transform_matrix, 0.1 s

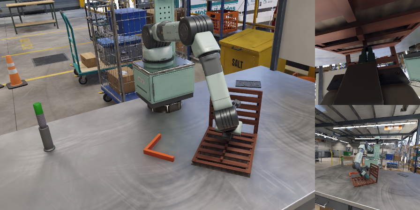R 455 51 44, -46 54 -71, -78 -63 3, 7. Camera 1164 -625 656, -80 40 -44, 47 88 -6
matrix: 0.428 -0.780 -0.457 0.455 -0.563 -0.625 0.540 0.051 -0.707 0.026 -0.707 0.044; gripper: 0.007

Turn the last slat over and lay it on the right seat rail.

matrix: 0.435 -0.780 -0.450 0.455 -0.554 -0.626 0.549 0.051 -0.710 0.011 -0.704 0.043; gripper: 0.004
